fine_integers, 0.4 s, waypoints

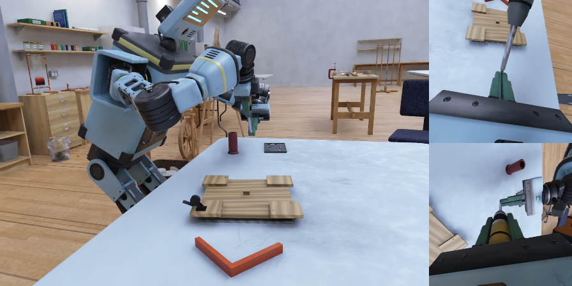R 471 -136 231, -2 53 -85, 0 85 53, 30. L 469 -58 129, 0 -76 -64, -100 0 -1, 2. Base. Camera 694 -1209 385, -30 92 -24, 95 30 -4
47141,-13572,23103,60,-30024,-8692,2985,46943,-5786,12907,17008,-17088,7981,155,0,0,0

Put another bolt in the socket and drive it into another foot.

47134,-13186,22584,73,-30018,-8710,49,46928,-5787,12907,17006,-17090,7975,9,3,-11,0
